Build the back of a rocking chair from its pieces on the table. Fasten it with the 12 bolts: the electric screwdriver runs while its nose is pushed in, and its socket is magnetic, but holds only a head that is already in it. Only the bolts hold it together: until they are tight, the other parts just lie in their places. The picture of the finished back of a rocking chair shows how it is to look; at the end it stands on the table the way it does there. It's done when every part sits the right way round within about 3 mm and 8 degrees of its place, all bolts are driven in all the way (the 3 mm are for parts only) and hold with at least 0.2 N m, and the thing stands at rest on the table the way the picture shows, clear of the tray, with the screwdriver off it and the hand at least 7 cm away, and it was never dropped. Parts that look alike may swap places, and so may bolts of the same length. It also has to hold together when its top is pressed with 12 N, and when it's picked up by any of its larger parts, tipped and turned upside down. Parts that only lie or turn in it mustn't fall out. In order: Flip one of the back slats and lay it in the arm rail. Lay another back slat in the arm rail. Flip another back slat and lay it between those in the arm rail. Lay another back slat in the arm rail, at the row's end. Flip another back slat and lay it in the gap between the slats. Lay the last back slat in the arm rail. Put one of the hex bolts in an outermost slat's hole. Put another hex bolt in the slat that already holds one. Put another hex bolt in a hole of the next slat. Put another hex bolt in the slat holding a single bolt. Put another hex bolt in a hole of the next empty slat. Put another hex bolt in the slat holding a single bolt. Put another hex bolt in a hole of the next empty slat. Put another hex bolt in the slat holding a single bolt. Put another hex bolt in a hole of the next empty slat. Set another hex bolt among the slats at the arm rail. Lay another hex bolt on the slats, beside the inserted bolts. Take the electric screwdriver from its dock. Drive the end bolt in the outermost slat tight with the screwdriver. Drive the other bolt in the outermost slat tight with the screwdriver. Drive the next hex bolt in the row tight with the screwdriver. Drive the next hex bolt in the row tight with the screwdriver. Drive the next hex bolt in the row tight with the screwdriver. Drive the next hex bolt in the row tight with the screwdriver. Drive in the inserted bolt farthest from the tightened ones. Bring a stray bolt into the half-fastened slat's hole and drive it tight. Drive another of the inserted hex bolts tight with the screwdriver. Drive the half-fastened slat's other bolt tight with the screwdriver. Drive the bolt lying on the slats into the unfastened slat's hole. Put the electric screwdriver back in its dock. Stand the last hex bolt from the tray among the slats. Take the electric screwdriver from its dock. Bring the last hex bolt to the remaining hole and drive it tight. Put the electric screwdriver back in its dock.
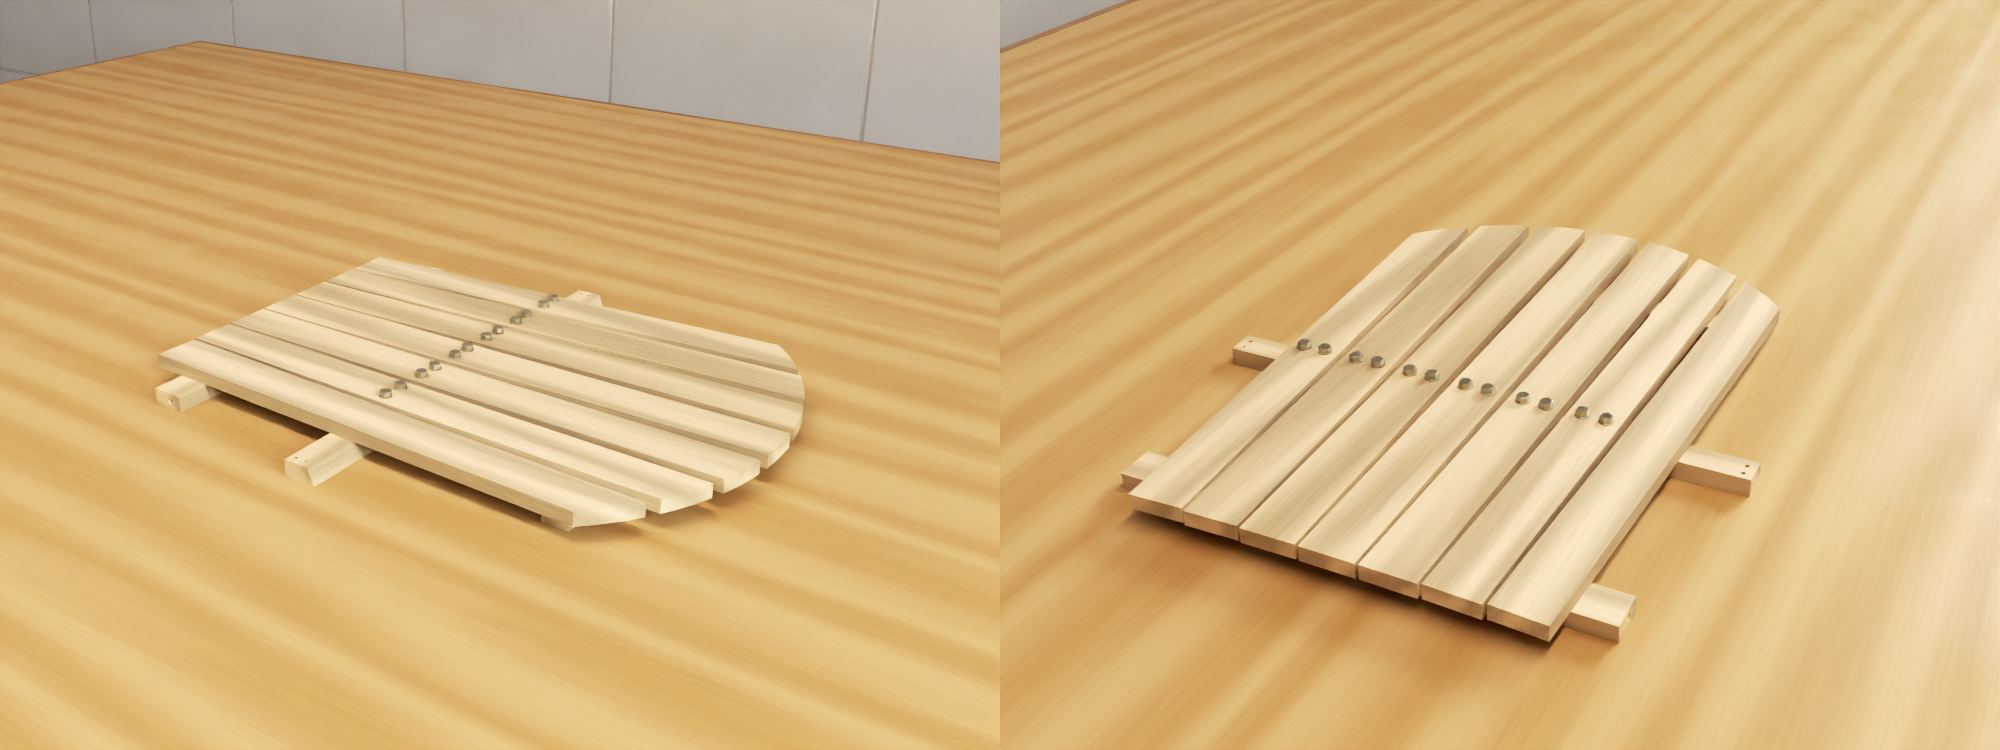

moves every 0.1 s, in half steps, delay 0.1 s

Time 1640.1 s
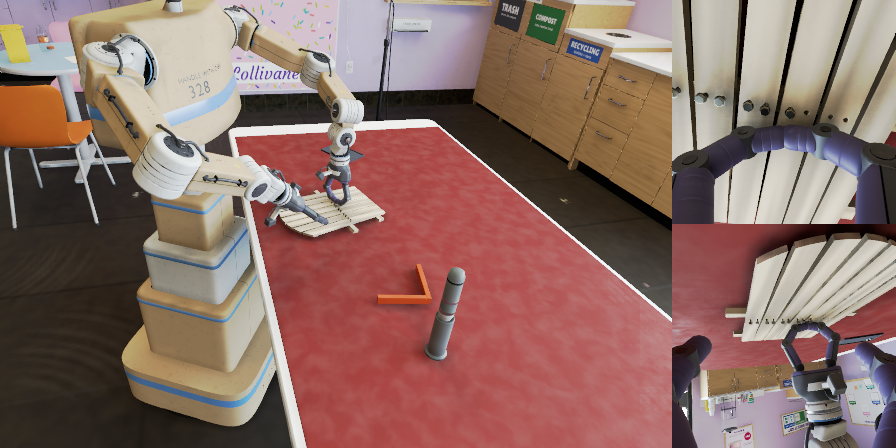C534 R491662511542565564428481566110t500436646i500563647e430591426 L512686558500600500431500573000t500505630i500496630e491593600

hold
hold
hold
hold
hold
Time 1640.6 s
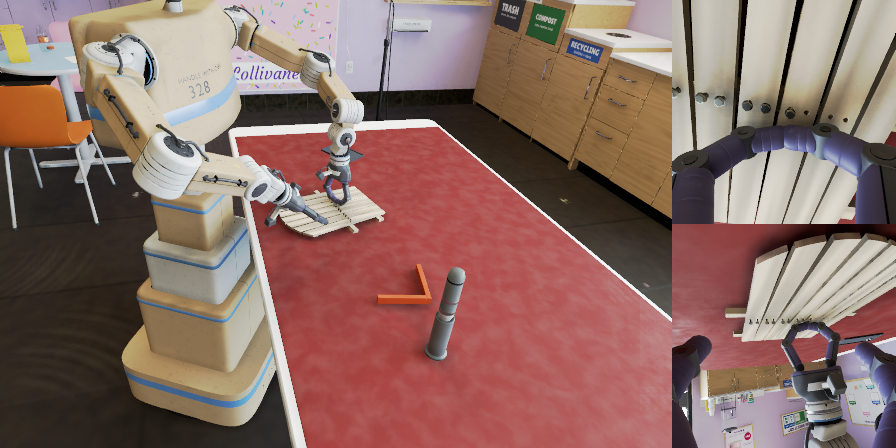C534 R491662511542565564428481566110t500436646i500563647e430591426 L512686558500600500431500573000t500505630i500496630e491593600

hold
hold
hold
hold
hold
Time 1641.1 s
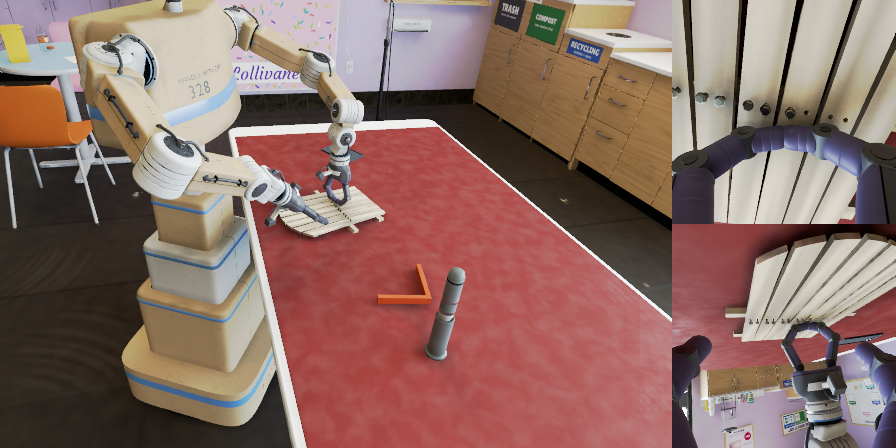C534 R491662511542565564428481566110t500436646i500563647e430591426 L512686558500600500431500573000t500505630i500496630e491593600

hold
hold
hold
hold
hold
